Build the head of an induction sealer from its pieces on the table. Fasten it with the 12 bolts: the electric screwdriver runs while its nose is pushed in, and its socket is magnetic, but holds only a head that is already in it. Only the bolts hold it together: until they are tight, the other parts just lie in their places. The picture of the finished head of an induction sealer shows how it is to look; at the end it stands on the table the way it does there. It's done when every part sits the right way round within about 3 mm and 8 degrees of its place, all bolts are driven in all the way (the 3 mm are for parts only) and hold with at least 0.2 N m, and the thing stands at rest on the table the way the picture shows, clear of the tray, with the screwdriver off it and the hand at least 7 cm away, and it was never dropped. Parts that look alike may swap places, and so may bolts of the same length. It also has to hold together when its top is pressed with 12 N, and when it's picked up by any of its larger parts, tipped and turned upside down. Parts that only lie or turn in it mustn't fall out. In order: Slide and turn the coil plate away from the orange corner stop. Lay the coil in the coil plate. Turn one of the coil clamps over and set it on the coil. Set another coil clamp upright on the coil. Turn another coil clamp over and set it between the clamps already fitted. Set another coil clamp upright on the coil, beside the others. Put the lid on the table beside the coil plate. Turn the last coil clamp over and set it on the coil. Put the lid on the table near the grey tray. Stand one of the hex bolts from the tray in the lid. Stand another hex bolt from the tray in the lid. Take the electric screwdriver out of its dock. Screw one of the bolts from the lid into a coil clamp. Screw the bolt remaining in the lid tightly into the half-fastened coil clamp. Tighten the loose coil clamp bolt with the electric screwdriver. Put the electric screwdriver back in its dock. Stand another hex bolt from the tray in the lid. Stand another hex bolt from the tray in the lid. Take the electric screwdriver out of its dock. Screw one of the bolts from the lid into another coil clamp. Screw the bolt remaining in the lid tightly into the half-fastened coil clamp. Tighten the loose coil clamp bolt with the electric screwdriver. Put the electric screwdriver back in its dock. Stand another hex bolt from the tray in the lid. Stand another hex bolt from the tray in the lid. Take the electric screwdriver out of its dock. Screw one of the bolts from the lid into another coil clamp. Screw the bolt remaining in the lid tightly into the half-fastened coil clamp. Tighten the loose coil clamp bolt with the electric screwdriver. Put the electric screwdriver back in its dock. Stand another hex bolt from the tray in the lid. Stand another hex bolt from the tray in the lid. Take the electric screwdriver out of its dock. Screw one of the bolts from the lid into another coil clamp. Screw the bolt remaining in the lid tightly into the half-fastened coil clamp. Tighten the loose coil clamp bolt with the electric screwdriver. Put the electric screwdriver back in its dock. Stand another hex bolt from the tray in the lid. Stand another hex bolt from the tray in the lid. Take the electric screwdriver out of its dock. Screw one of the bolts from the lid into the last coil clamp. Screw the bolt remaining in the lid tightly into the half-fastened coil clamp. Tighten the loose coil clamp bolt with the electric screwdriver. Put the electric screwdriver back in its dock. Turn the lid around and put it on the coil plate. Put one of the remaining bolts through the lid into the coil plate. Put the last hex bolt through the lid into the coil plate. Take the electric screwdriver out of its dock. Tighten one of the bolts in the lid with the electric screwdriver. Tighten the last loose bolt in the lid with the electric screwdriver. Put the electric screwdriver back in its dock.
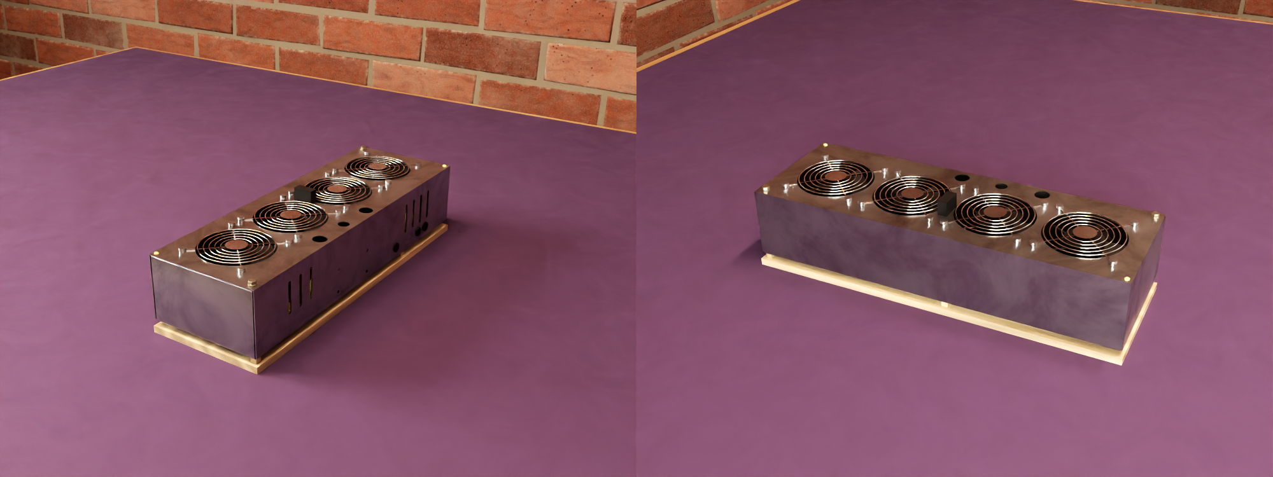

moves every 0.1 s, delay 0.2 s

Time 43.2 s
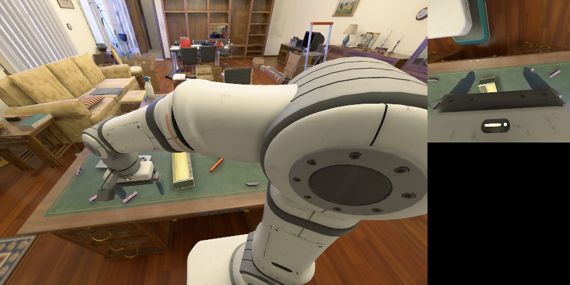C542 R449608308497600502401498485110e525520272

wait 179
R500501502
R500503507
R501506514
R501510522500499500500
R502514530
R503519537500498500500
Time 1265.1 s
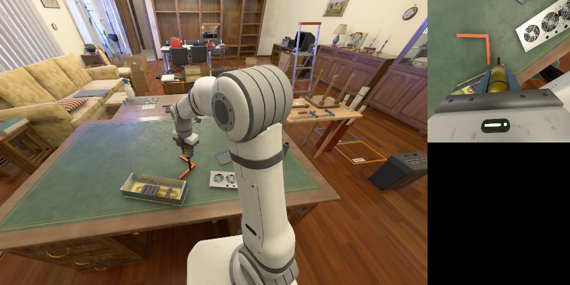C542 R473628373498600497585500448033e517527301

R537513509500508500500
R527510506500505499500
R518507504500503499500
R509504502
hold
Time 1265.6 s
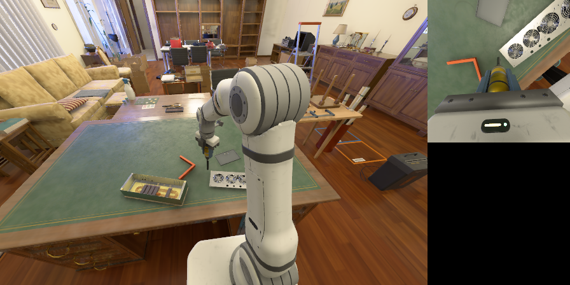C542 R492635378498600497578499438033e522527303

hold
hold
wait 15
R501500500
R502503502
R503507504
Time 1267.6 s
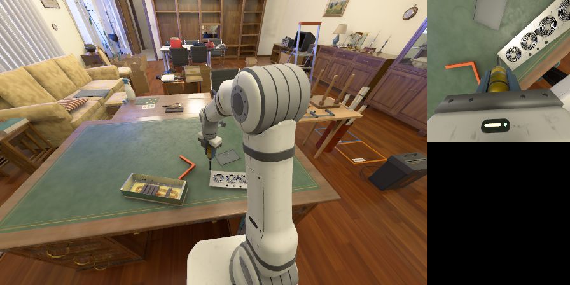C542 R495636379499600497577499437033e522527304

R503510505
R503510504
R502507502
R501503500
hold
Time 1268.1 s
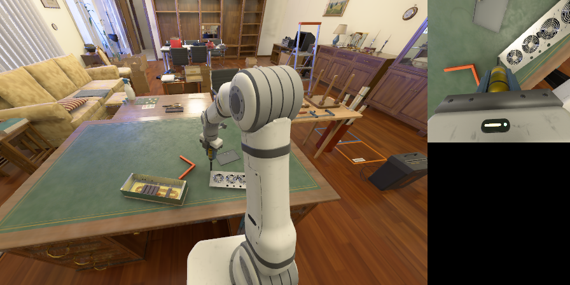C542 R496640381499600497577499437033e522529308

hold
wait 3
R500500500
R500503500
R500506500
R500505500
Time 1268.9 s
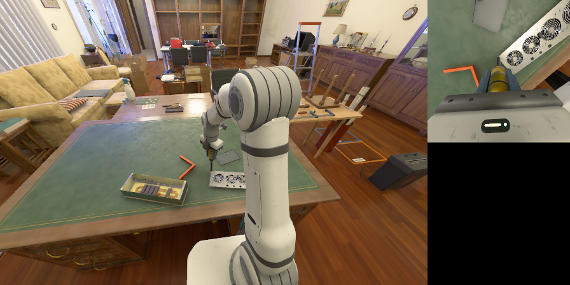C542 R496642381499600497577499437033e522529308

R500505500
R500503500
R500502500
hold
R500503500
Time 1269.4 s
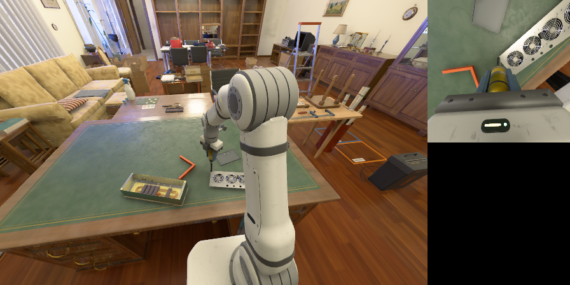C542 R496643381499600497577499437033e522529309

hold
hold
R501503500
hold
hold
hold
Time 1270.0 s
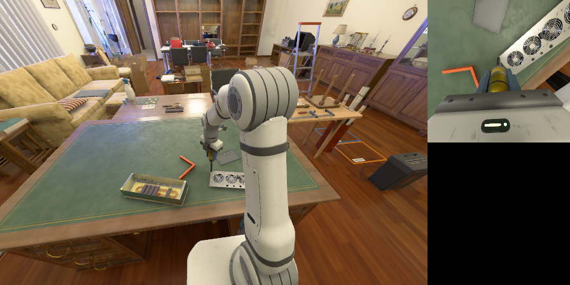C542 R496643382499600497577499437033e522530310

hold
R500503499
hold
hold
hold
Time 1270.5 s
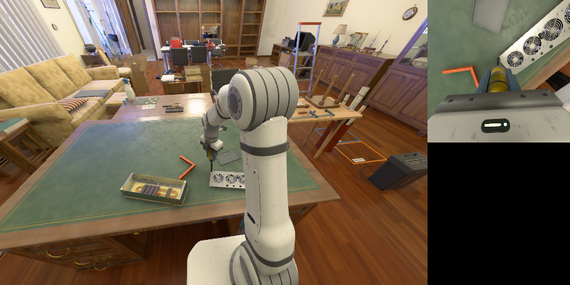C542 R496643382499600497577499437033e522529309

R500503500
hold
hold
hold
hold
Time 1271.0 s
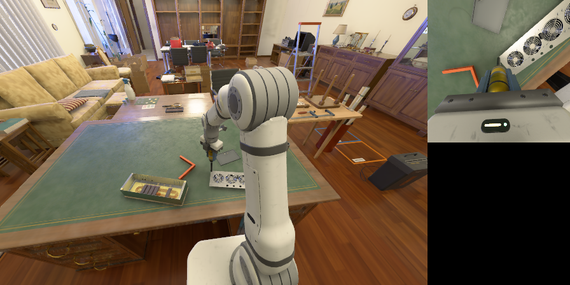C542 R496643382499600497577499437033e522530310

R500502499
R500501499
R500499500
R500496500
R500493500
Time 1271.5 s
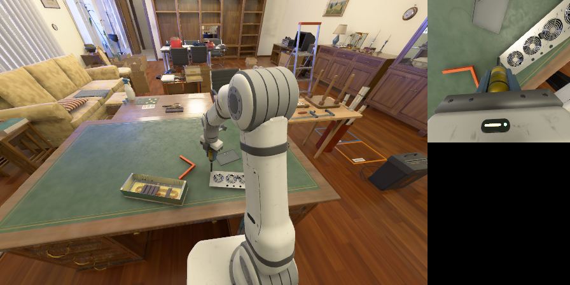C542 R496643382499600497577499437033e522529309

R500488499
R499487498
R498487497
R497490496
R497494496
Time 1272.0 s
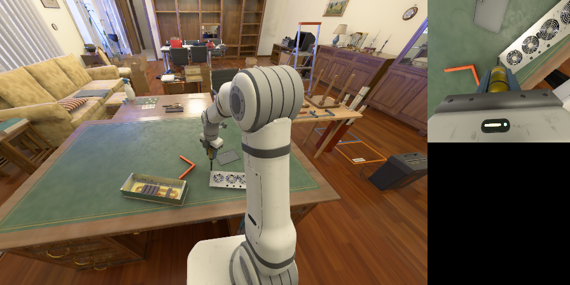C542 R496638381499600497577499437033e522528306

R499497498
hold
hold
hold
hold
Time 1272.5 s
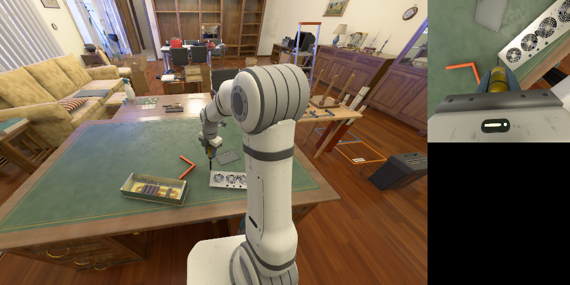C542 R495636380499600497577499437033e523527305

hold
hold
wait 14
R495497498
R490494495500499500500
R480490491500496500500
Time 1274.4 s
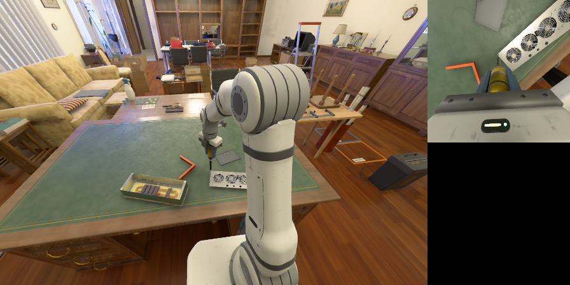C542 R494636380499600497577499437033e522527304

R471487488500494500500
R462486484500493500500
R456485481500492501500
R453486480500491501500
R453489479500491500500
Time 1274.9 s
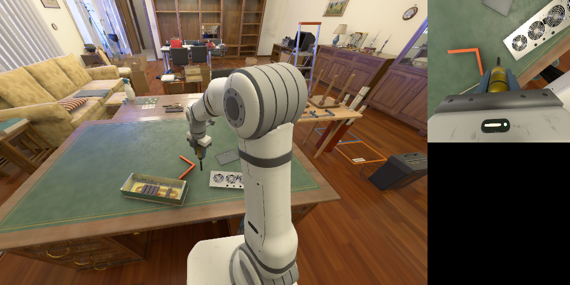C542 R477630372499600497584499446033e518526299

R451491479500491500500
R451492479500491501500
R452493479500491501500
R453495478500491500500
R452495479500491500500
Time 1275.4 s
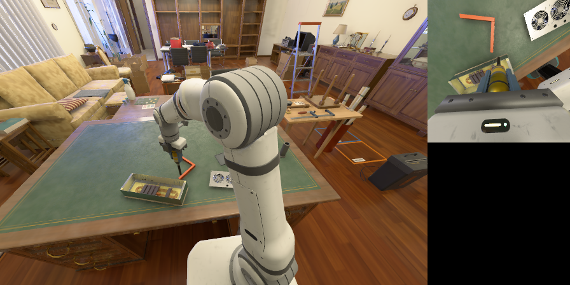C542 R451625360500600497592499461033e509527296

R451495479500491501500
R451498479500491501500
R451502479500490501500
R456505480500491500500
R462505483500493500500
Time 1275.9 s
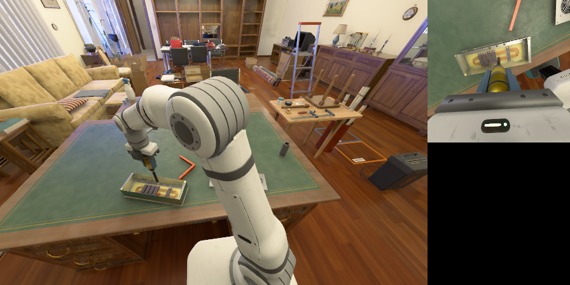C542 R427624349500600497597499475033e500530296

R472504488500495501500
R482503492500497501500
R491501496500498500500
hold
hold
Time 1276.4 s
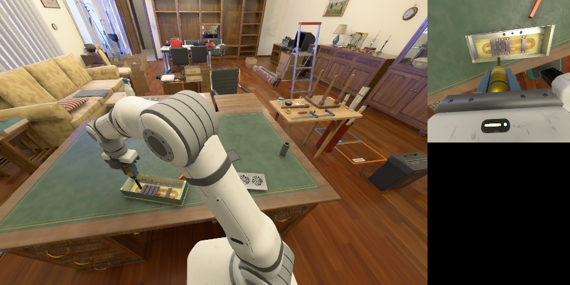C542 R411627341500600497599499486033e488536296

hold
hold
hold
hold
hold
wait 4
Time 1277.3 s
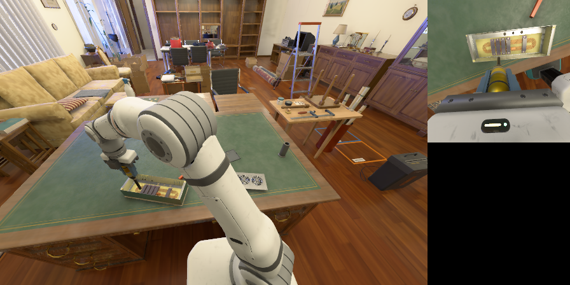C542 R411627341500600497599499486033e488536296

hold
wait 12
R500501500
R500505500
R500511499
R500519499
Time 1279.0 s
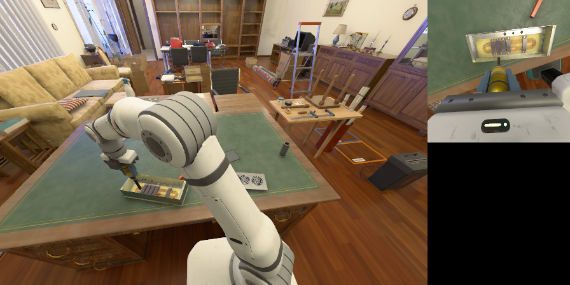C542 R411627341500600497599499486033e488536296

R500523499
R500522499
R500517499
R501510500
R500505500
